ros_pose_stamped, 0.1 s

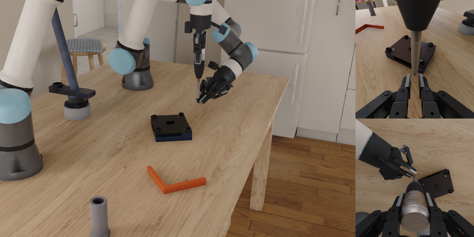R 445 131 258, 1 -1 -100, 14 -99 1, 37. L 461 152 92, -44 -73 -52, -86 51 1, 14. Camera 890 -1310 658, -31 86 -39, 94 35 2
right_pose: {position: {x: 0.4446, y: 0.1313, z: 0.2577}, orientation: {x: 0.997, y: 0.071, z: 0.003, w: 0.004}}
right_gripper: {position: 0.0373}
left_pose: {position: {x: 0.4609, y: 0.1523, z: 0.0918}, orientation: {x: 0.433, y: -0.757, z: 0.239, w: 0.426}}
left_gripper: {position: 0.0140}

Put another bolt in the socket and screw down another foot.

right_pose: {position: {x: 0.4441, y: 0.1304, z: 0.2607}, orientation: {x: 0.997, y: 0.071, z: 0.003, w: 0.004}}
right_gripper: {position: 0.0276}
left_pose: {position: {x: 0.4619, y: 0.1540, z: 0.0933}, orientation: {x: 0.434, y: -0.757, z: 0.239, w: 0.426}}
